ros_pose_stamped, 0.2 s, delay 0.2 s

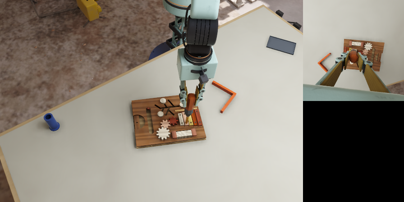R 681 -502 220, 6 -3 -100, -46 -89 0, 33. Base. Camera 1098 -937 1103, -47 29 -83, 54 84 -1
pose: {position: {x: 0.6811, y: -0.5024, z: 0.2199}, orientation: {x: 0.971, y: -0.238, z: 0.032, w: 0.008}}
gripper: {position: 0.0330}
base: {forward: 0.0000, left: 0.0000, turn_left: 0.000}

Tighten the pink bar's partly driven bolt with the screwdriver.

pose: {position: {x: 0.6805, y: -0.5010, z: 0.2160}, orientation: {x: 0.971, y: -0.237, z: 0.030, w: 0.006}}
gripper: {position: 0.0000}
